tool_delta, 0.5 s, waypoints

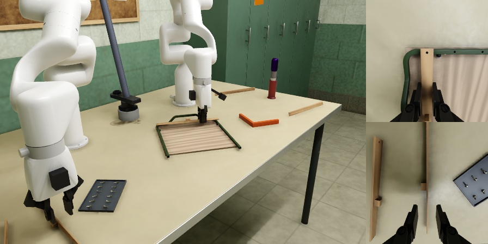R -300 441 579, 0 100 0, 71 0 70, 34. L 76 465 1238, 0 100 0, 22 0 -98, 18. Camera 512, -1 37 93, 100 2 0

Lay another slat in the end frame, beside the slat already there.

R501501530 L500500509502500500482
